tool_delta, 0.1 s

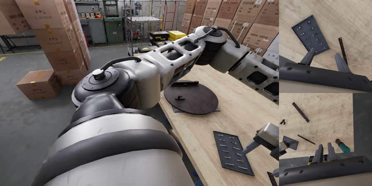R 470 163 -159, 17 98 6, 33 0 -94, 16. L 379 381 126, 1 100 0, 57 0 -82, 65. Base. Head 75 40. Camera 456, 0 64 77, 100 0 0

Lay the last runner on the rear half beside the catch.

R500500500 L495517500500500518491 B500500500
